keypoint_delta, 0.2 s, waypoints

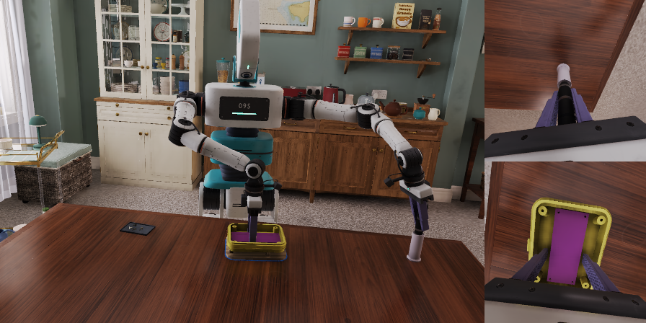R 65 669 1286, 0 100 0, 3 0 -100, 86. L 660 580 1255, 33 94 5, -14 0 99, 30. Base. Camera 718, 1 29 96, 100 -4 0

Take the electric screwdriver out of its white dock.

R498453502501501500499501500 L501500500503500471494501530 B500500500
